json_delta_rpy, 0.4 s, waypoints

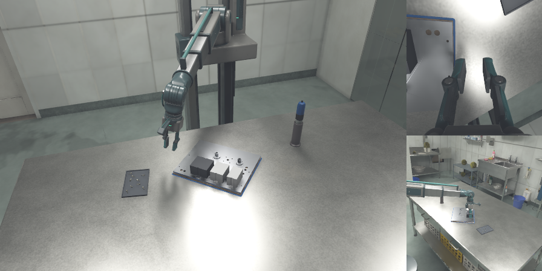R 679 -368 106, -4 -17 -98, -55 -82 16, 24. Base. Camera 1682 -464 831, -80 19 -57, 25 97 -4

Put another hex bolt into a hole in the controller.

{"arm": {"position": {"x": 38.0, "y": -165.6, "z": -29.8}, "rotation": {"roll": 20.7, "pitch": 18.8, "yaw": 14.7}}}
